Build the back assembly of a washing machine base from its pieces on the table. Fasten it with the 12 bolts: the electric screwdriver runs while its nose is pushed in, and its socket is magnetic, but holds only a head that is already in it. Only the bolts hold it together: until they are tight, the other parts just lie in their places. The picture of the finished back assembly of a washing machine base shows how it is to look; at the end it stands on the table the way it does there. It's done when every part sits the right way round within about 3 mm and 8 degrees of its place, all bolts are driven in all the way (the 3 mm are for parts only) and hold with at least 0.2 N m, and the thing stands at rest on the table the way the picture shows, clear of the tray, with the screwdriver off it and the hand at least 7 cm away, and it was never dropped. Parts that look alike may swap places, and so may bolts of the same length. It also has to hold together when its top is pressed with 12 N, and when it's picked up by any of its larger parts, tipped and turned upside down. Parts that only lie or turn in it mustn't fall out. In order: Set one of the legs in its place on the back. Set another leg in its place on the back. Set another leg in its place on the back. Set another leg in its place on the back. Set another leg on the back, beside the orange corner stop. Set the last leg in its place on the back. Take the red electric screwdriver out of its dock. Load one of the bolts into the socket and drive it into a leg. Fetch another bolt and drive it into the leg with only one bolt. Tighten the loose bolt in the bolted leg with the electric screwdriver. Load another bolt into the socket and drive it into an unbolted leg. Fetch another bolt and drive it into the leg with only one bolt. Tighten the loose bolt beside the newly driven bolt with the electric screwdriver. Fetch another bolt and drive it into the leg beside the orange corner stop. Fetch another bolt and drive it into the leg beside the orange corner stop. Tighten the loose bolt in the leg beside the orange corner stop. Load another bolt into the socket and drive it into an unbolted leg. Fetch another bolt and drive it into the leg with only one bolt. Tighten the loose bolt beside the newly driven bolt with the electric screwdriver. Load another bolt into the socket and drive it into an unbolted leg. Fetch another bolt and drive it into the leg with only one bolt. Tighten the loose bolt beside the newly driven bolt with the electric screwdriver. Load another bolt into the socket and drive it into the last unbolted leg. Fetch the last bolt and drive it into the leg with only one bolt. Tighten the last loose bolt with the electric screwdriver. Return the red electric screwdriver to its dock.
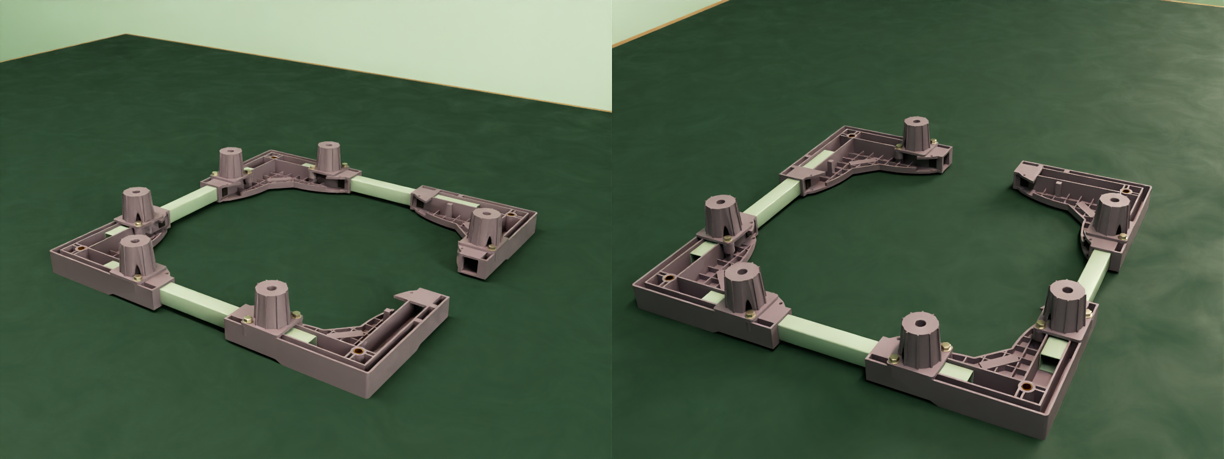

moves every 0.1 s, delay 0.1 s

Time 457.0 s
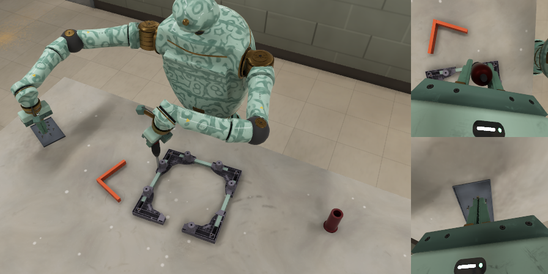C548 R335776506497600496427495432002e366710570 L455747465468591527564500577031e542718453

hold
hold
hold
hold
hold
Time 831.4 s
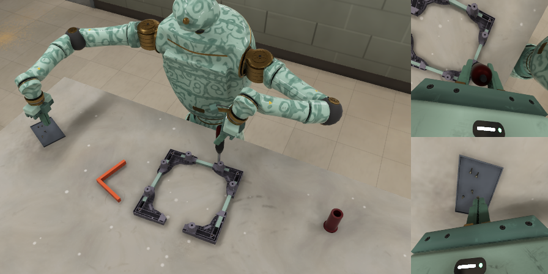C548 R335776517501600505538495592002e365716583 L512747468459591508518500598031e604715472

hold
hold
hold
hold
hold
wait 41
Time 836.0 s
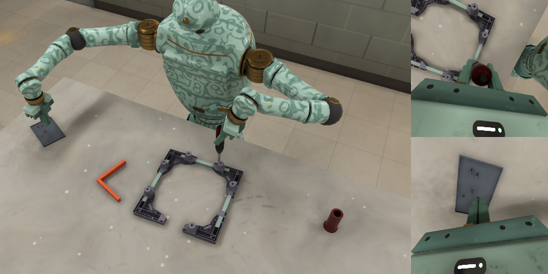C548 R335776517501600505538495592002e365716583 L512747468459591508518500598031e604715472

hold
hold
hold
hold
hold
hold
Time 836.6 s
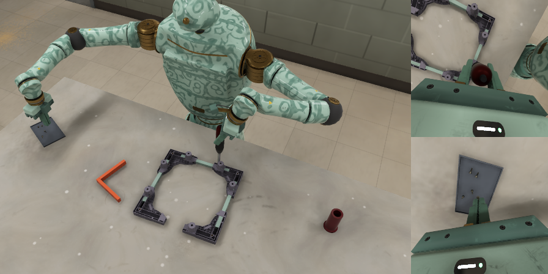C548 R335776517501600505538495592002e365716583 L512747468459591508518500598031e604715472

hold
hold
hold
hold
hold
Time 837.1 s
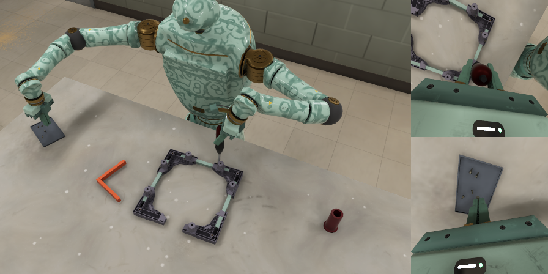C548 R335776517501600505538495592002e365716583 L512747468459591508518500598031e604715472

hold
hold
hold
hold
hold
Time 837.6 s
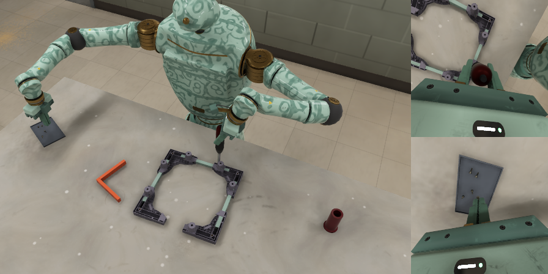C548 R335776517501600505538495592002e365716583 L512747468459591508518500598031e604715472

hold
hold
hold
hold
hold
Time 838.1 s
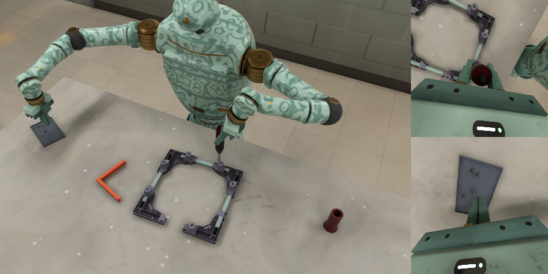C548 R335776517501600505538495592002e365716583 L512747468459591508518500598031e604715472

hold
hold
hold
hold
hold
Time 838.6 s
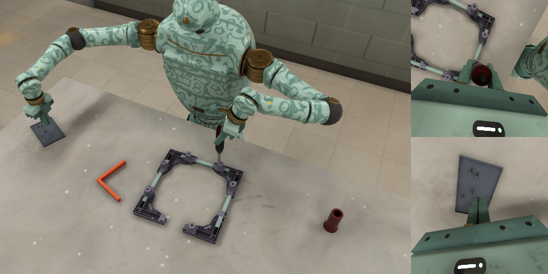C548 R335776517501600505538495592002e365716583 L512747468459591508518500598031e604715472

hold
R503499499500498500500 L499498501500500498500
R507499498499494499500 L496499500500500497500
R515498495497487497500 L492499499500500494500
R524496492496480495500 L488499499500500492500
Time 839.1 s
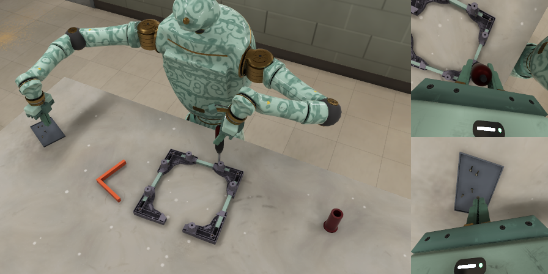C548 R337776516502600504533496594002e365716583 L511747468462592508518499598031e600715469

R532496488494472493500 L485500499501500489500
R539496487492466492500 L482501500501500488500
R543495487490463492500 L482502500500500487500
R544494486488462493500 L482503500500500487500
R544494485487462493500 L483504499500500487500
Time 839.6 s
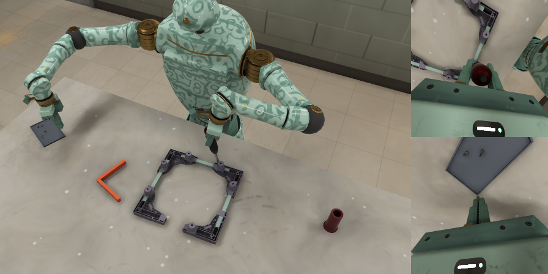C548 R355774509514599495477508597002e365716585 L503748467484598510517493598031e580711458

R544496485486462494500 L484505499500500486500
R544496485484463494500 L486504500500500488500
R543496485483464495500e500501497 L489501501500500491500
R544494485481464496500 L493495501500500494500
R545493484480464497500 L495489501500500497500
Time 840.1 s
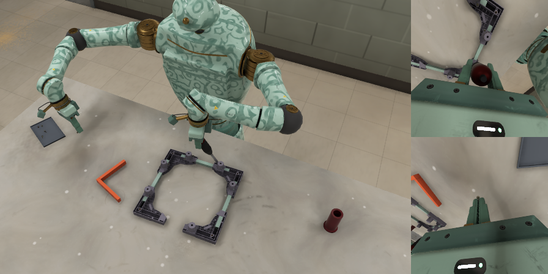C548 R378772501530594484425534557002e365718584 L496750467506599511515488598031e563704454

R546493485479465497500 L491482502500500502500
R546494485477466498500 L483476502501500507500
R545495485476467498500 L472472504503499515500
R544495485475468499500 L462470506504499521500e494512498
R545494485473469500500 L454471507505499527500
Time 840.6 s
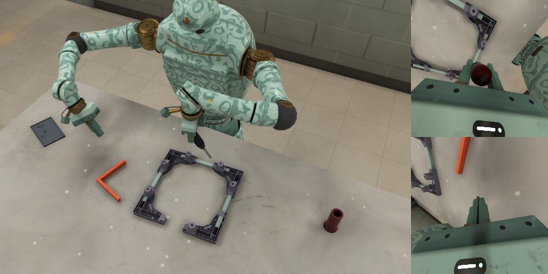C548 R402770493547584472412545487002e366722579 L486739468493599514515488598031e560703453

R545493484472470500500 L449473508506498530500
R545493484471471501500 L447473508506498532500
R544493484470472501500 L448472507505498531500
R541494486471475501500 L453477507504498528500
R535494488474479501500 L461485507504498523500
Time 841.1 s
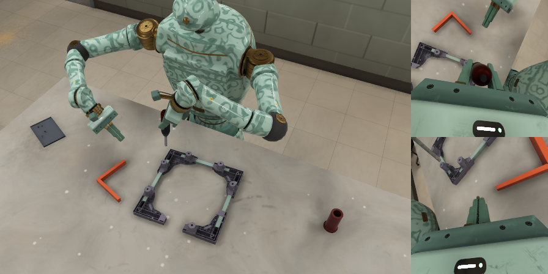C548 R424766485563568463435520427002e368729572 L460726472444580521520488597031e553718453

R528495490479484501500 L472495507503498516500
R519496493486489501500 L482503505501499509500
R511498497492494501500 L490507505
R505499499 L496507504
L499504503
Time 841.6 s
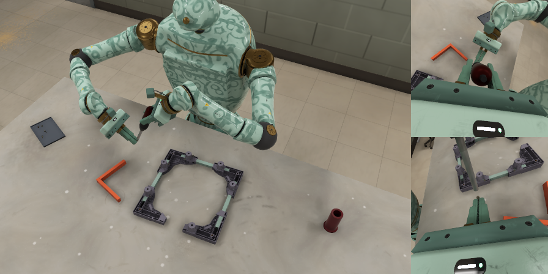C548 R435765482571559460453497412002e370733569 L448727474430567523520489597031e549726454

hold
hold
L501499501501500501500
hold
hold
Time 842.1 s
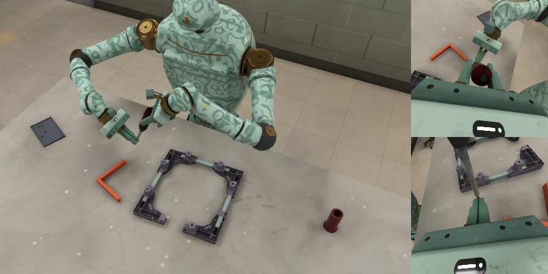C548 R435765481571558460453497412002e370733569 L448727475429567523520488597031e549727454

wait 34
L501500500
L501502499
L502503499
R500499501 L502502500
L501501501
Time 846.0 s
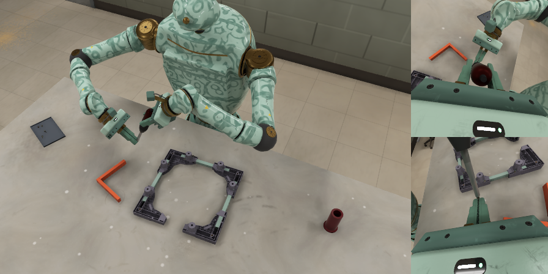C548 R435765481571559460453497412002e370733569 L448729474429567523520488597031e550728454

hold
L500500501
hold
hold
hold
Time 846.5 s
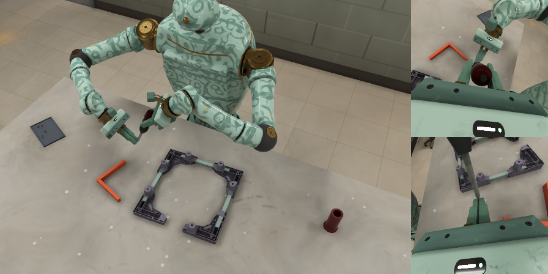C548 R435765482571559460453497412002e370733569 L448730474429567523520488597031e550728454

L500499502
L500499501
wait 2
L501500500
L500501500
L500502501
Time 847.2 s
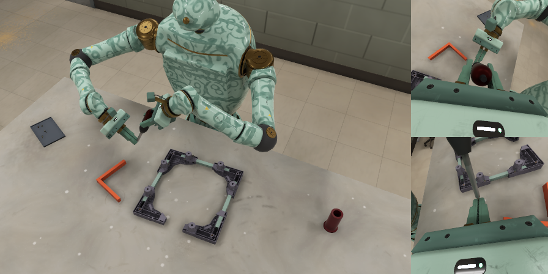C548 R435765482570559460453497412002e370733569 L448730474429566523520488597031e550729454

L499503502
L498504502
L498505502
hold
L500501501
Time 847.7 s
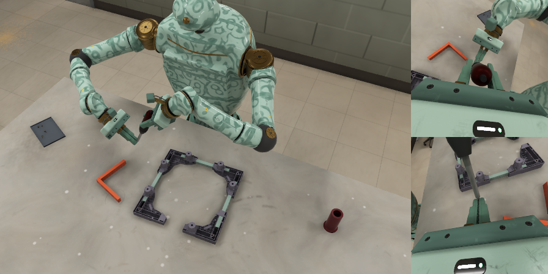C548 R435766482570559460453497412002e370732569 L447731475429566523520488597031e549730455

L501497501
L501496501
L501497500
hold
L501499500
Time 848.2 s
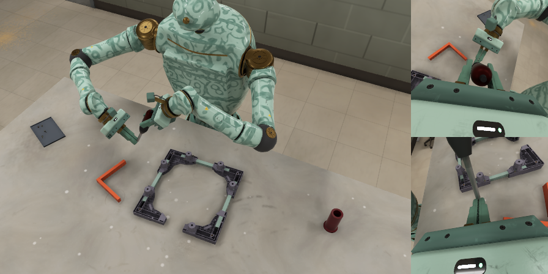C548 R435765482571559460453497412002e370732569 L448730475429566523520488597031e549729454

hold
hold
hold
hold
hold
hold
hold
hold
L501499501499500500500
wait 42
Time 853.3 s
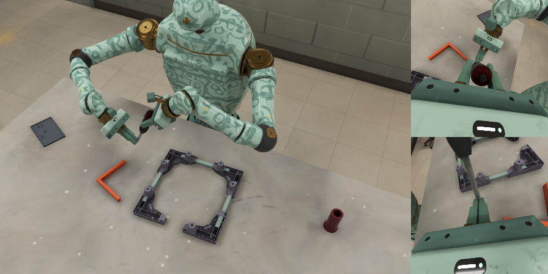C548 R435765481571559460453497412002e370733569 L448730475429566523520488597031e550729454

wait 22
R500499501500500500514
R500499501500500500513
hold
hold
hold
hold
hold
R499498501 L501497500
R494497502501501500500 L502496499
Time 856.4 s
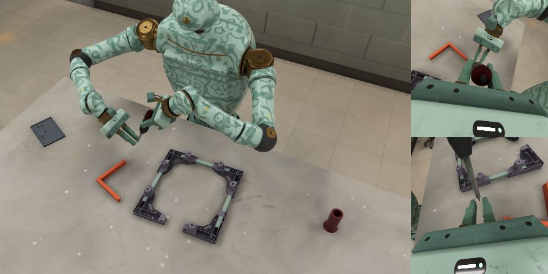C548 R435765482571559460453497412015e370732569 L448730475429567523520488597031e550729454

R487496503503503500500e496492506 L506494497499500499500
R478496503507508500500 L513493494498500498500
R469498501513514500500 L522493489497500497500
R462500499518519500500 L532495485496499495500
R456503498523525500500 L542499481495499492500
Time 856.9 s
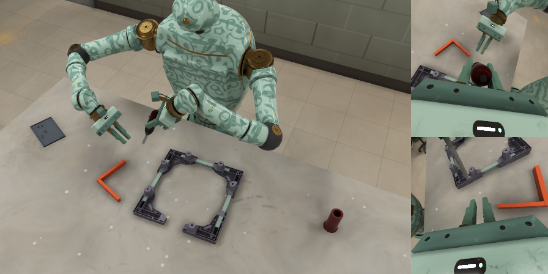C548 R422764482563566459437512423015e368727573 L457728470432571519519492598031e557724453

R454505498525529500500 L548503479494500491500
R453506500525531500500 L552504479494500491500
R451505502524533500500 L555504481494500491500
R452504504523534499500 L555505484495500490500
R453504506522534499500 L555505486496500490500
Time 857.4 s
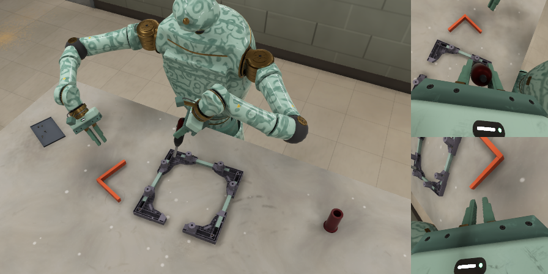C548 R397767482541583462409536480015e366722574 L484730459445583511518499598031e578718457

R454506508520535499500 L556505490497500491500
R455506510519536500495 L556506493498500492500
R456505513518536499500 L553508498498500493500
R457504514517537499500 L546512502499500493500
R458505515516537499500 L533515505
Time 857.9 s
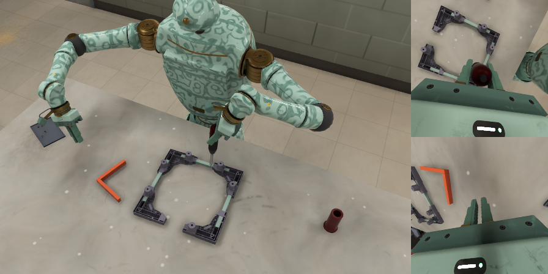C548 R373769487522593472421534550010e366718576 L511734456457590507517500598031e599715468

R459506516516537500500 L521517506500501497500
R459506518515538500500 L510517505
R461505521513539500500e499493502 L503514504500500498500
R462505523512539500503 L500510504
R464505523511539501503 L500505503500500500500
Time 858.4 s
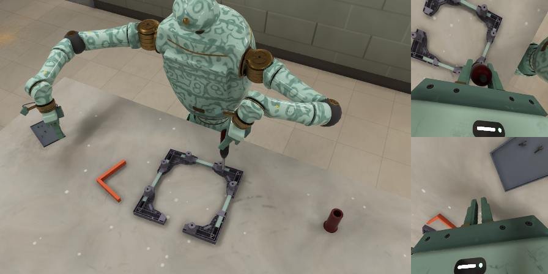C548 R352772497509599486474516595013e366716577 L516742459460591508518500598031e604717472

R468506524511539501496
R470505524510539501500
R471504525509539501500
R474505523508535501500 L500499501
R479509520507529501500
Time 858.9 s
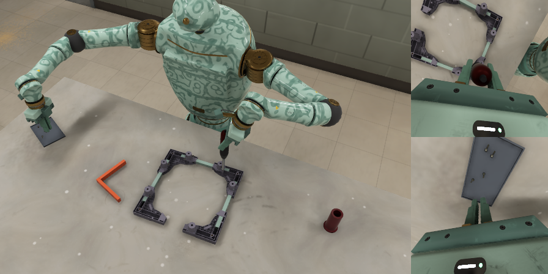C548 R336775509503600499542499591007e366716578 L516743459459591508518500598031e604717472

R486512514505522501500
R492514508503513501500
R496513504502506501500
R499510501501502500500
R500506500
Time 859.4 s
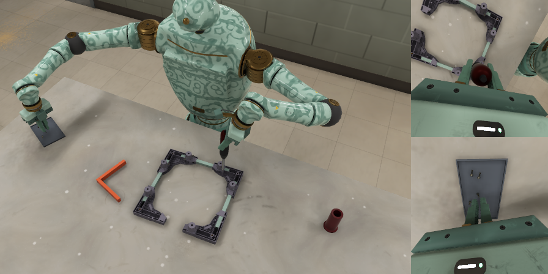C548 R332782513503600505561495579007e366718577 L516743459460591508518500598031e604717472

R500503501
hold
hold
hold
hold
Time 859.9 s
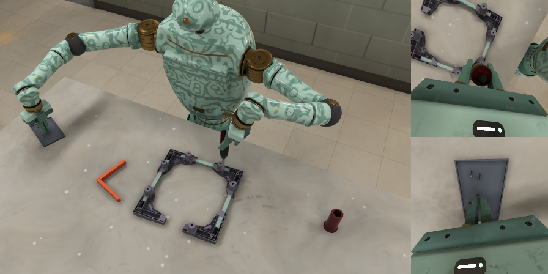C548 R332783514503600505561495579007e366719577 L516743459459591508518500598031e604717472

hold
hold
hold
hold
hold
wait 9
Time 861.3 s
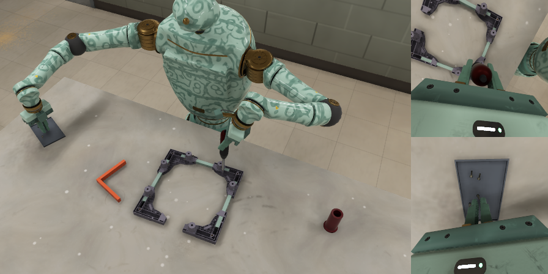C548 R332783514503600505561495579007e366719577 L516743459459591508518500598031e604717472

hold
hold
hold
hold
hold
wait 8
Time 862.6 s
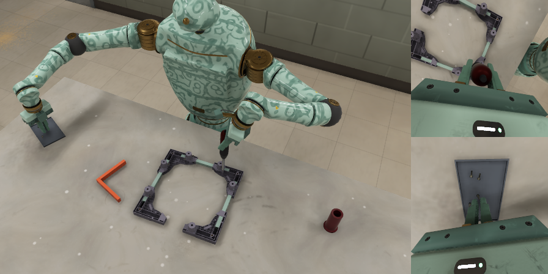C548 R332783514503600505561495579007e366719577 L516743459459591508518500598031e604717472

hold
hold
hold
hold
hold
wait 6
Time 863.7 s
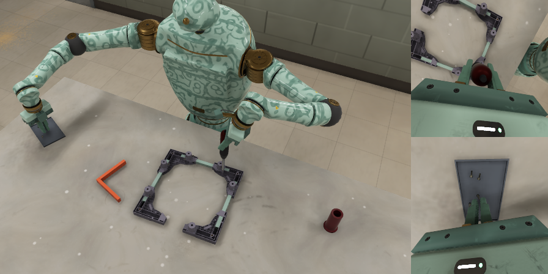C548 R332783514503600505561495579007e366719577 L516743459459591508518500598031e604717472

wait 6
L501499501
L500500502
L500500503
L499501503
L499501503
L500502502
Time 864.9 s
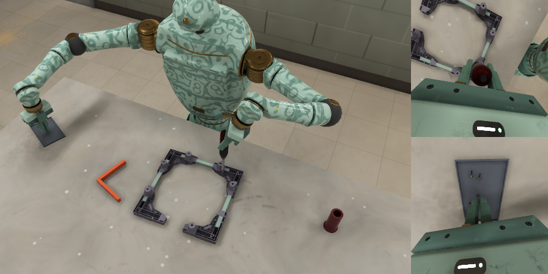C548 R332783514503600505561495579007e366719577 L516744460459591508518500598031e604717472

hold
L501501501
hold
hold
L500499500
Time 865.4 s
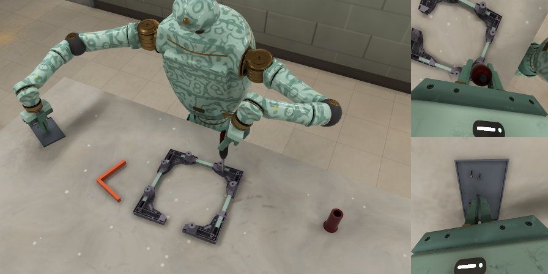C548 R332783514503600505561495579007e366718577 L516745460459591508518500598031e605717473

hold
hold
hold
hold
hold
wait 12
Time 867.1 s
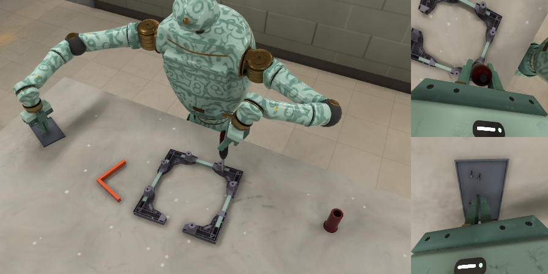C548 R332783514503600505561495579007e366719577 L516745460460591508518499598031e604717473

L501498501
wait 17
L500498501
L500497501
hold
hold
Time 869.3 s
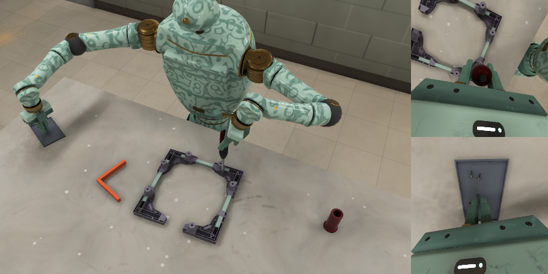C548 R332783514503600505561495579007e366718577 L516744460459591508518500598031e604717473

hold
L501500500
L501501501
hold
L501500501
L501500501
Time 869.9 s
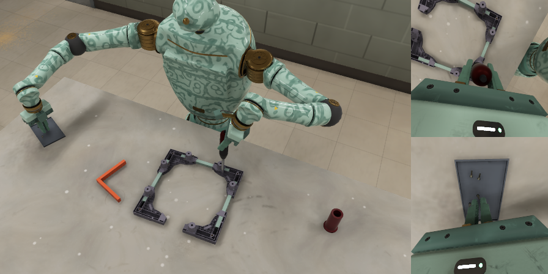C548 R332783514503600505561495579007e366718577 L516745460459591508518500598031e605717473

L501501501
L501501501
L501501501
L501501500
hold
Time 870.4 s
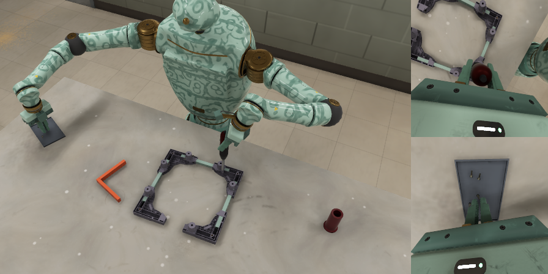C548 R332783514503600505561495579007e366718577 L516746460459591508518500598031e605718473

hold
L500499500
hold
L500499501
hold
hold
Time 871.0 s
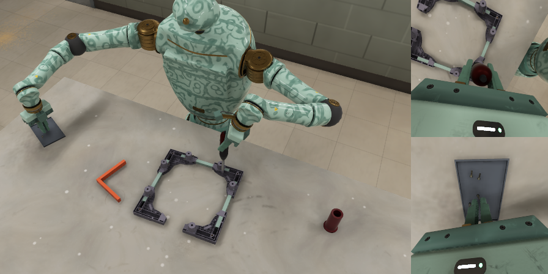C548 R332783513503600505561495579007e366719577 L516746460459591508518500598031e605718473

hold
hold
hold
hold
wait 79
R500500501500499500500 L500500501
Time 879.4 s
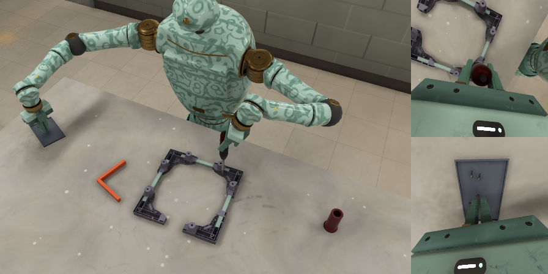C548 R332783514503600505561495579007e366719577 L516746460459591508518500598031e605718473

R500502500500498500500 L501502501
R501505500500497500500 L501503501
R501506500500496500500 L500504501
R501506500
R501505501 L500503501
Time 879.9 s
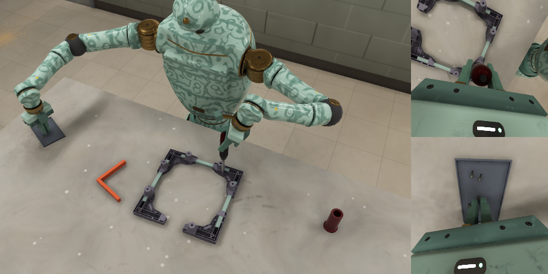C548 R332785514503600505557495582007e366719576 L516747460459591507518500598031e605718473

R501504500
hold
hold
R500501500500499500493
hold
